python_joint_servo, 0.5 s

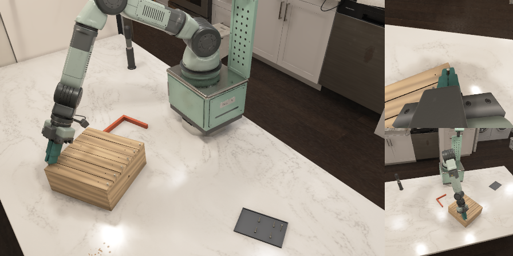R joints 16 54 17 97 -64 1 35, 624 -32 122, 52 15 -84, 32 -95 3, 6. Camera 762 914 913, -48 -62 -62, -79 61 0
arm.servo_j([0.283, 0.951, 0.304, 1.687, -1.116, 0.012, 0.605])
arm.gripper.move(0.006)

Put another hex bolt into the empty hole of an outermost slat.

arm.servo_j([0.272, 0.955, 0.289, 1.685, -1.113, 0.002, 0.607])
arm.gripper.move(0.000)
